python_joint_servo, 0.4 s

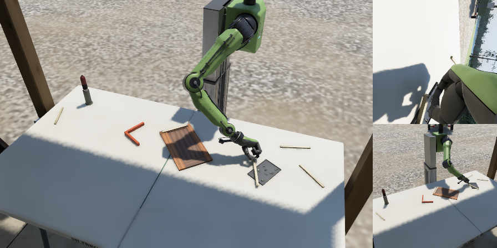R joints -43 50 91 10 -34, 308 -445 28, 68 -47 -57, 44 88 -20, 0, tips 18 39 106, 19 52 108, 7 44 68, -10 41 61. Torso joints 774. Base. Camera 486 -1569 1197, -35 68 -65, 89 45 -1
arm.servo_j([-0.752, 0.871, 1.592, 0.183, -0.595])
arm.gripper.move(0.000)
arm.move_thumb(0.018, 0.039, 0.106)
arm.move_index(0.019, 0.052, 0.108)
arm.move_middle(0.007, 0.044, 0.068)
arm.move_ring(-0.010, 0.041, 0.061)
torso.move(0.774)
base.move(0.000, 0.000, 0.000)

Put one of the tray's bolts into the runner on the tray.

arm.servo_j([-0.740, 0.848, 1.577, 0.181, -0.596])
arm.move_thumb(0.018, 0.041, 0.106)
arm.move_index(0.019, 0.049, 0.107)
arm.move_middle(0.007, 0.043, 0.069)
